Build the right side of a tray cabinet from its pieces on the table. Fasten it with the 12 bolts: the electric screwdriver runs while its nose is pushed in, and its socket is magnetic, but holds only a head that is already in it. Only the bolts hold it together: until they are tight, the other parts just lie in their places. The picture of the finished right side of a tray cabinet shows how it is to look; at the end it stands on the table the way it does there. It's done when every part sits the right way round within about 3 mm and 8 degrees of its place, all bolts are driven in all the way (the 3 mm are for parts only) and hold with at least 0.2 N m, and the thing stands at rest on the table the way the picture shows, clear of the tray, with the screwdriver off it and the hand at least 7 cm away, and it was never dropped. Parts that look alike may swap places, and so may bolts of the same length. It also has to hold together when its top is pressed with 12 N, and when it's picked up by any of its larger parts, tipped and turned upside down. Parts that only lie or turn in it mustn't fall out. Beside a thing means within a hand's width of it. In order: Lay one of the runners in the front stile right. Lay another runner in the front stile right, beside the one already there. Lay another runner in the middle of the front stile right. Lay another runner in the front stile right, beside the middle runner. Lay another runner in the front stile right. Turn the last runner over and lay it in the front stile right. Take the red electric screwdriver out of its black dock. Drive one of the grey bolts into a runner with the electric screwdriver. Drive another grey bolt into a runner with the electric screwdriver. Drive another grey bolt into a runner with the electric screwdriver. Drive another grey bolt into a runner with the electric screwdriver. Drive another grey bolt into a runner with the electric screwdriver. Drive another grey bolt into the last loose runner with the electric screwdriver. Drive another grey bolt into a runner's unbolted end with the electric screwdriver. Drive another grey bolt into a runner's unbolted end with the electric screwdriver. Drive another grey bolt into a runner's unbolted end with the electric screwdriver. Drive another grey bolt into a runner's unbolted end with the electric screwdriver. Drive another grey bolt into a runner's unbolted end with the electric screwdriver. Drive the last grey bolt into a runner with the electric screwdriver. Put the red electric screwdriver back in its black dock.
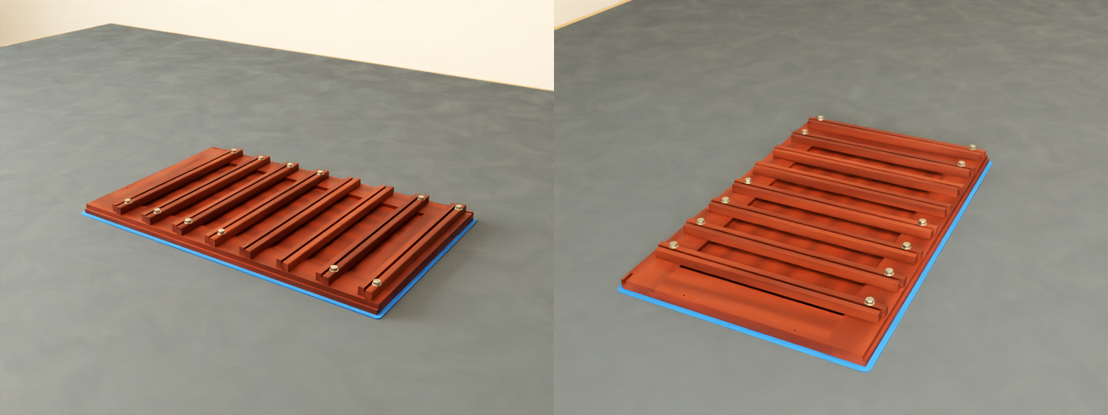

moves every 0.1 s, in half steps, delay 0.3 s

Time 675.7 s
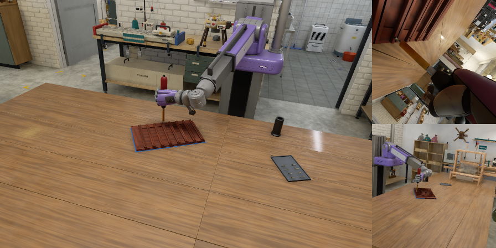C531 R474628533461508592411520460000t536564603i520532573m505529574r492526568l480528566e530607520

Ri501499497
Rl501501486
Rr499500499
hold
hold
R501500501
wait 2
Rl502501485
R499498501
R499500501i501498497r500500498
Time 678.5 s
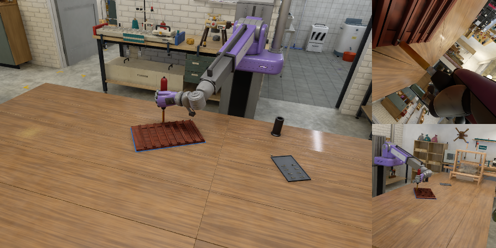C531 R474630533461508592411520460000t536564603i519532573m505529574r492526568l480528566e529608519

R501498501
R501500501r500500498
hold
hold
hold
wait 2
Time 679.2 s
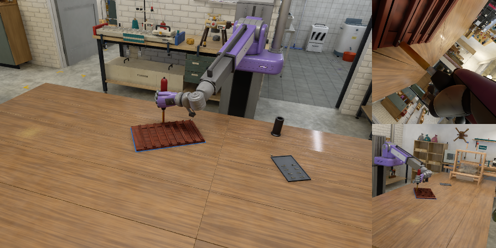C531 R474630533461508592411520460000t536564603i520531574m505529574r492526568l480528566e530609519

hold
Ri502499497
hold
R500498503
hold
R500500503
Ri501499497
hold
hold
R500500500
Ri500499496
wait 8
R501500501
R501502501l502501486
R500504503
hold
hold
R500502500i501499497
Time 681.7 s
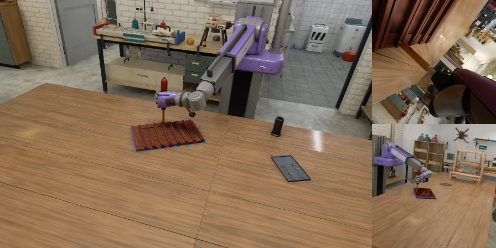C531 R474631533461509592411520460000t536564603i519531574m505529574r492526568l480528566e529609520

R500504500
hold
hold
Rr500500499
R499504501
hold
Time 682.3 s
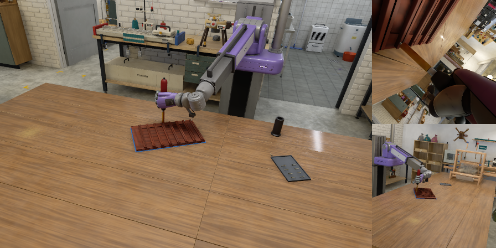C531 R474631533461510592411520460000t536564603i519531574m505529574r492526568l480528566e529609520

hold
R501504501
hold
hold
hold
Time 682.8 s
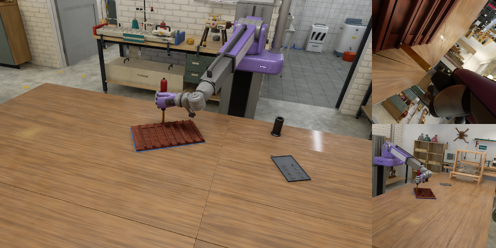C531 R474632534461510591411520460000t536564603i519531574m505529574r492526568l480528566e529609520

hold
R500504500
hold
hold
Ri502499496
